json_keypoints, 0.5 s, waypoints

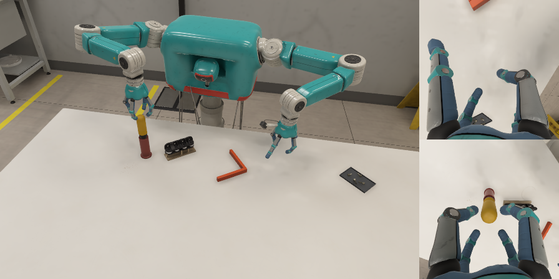R 458 -163 984, 0 0 -100, 0 100 0, 54, tips 0 -34 124, 34 0 123, 0 33 123, -34 0 123. L 369 384 873, -1 -1 -100, -52 -85 1, 40, tips 0 27 123, 90 0 114, 0 -27 123, -90 0 114. Base. Camera 1302 339 1649, -74 -20 -64, -27 96 2
{"right": {"points": [457.5, -162.6, 1104.0, 457.4, -200.0, 984.2, 457.8, -126.4, 983.8], "thumb": [0.0, -33.5, 123.5], "index": [33.8, 0.0, 123.1], "middle": [0.0, 33.5, 123.0], "ring": [-33.6, 0.0, 123.2]}, "left": {"points": [369.6, 385.4, 992.7, 353.1, 358.7, 873.1, 384.3, 409.9, 872.4], "thumb": [0.0, 26.7, 123.3], "index": [90.0, 0.0, 113.8], "middle": [0.0, -26.7, 123.2], "ring": [-89.7, 0.0, 114.0]}, "base": [0.0, 0.0, 0.000]}

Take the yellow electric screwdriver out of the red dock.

{"right": {"points": [457.7, -162.6, 1103.9, 457.7, -199.6, 984.1, 458.0, -126.9, 983.7], "index": [34.1, 0.0, 123.3], "middle": [0.0, 33.3, 123.1], "ring": [-34.0, 0.0, 123.3]}, "left": {"points": [331.8, 569.4, 991.2, 319.6, 541.8, 871.3, 344.5, 596.3, 871.2], "thumb": [0.0, 26.8, 123.3], "index": [93.8, 0.0, 110.4], "middle": [0.0, -26.8, 123.2], "ring": [-93.2, 0.0, 110.7]}}
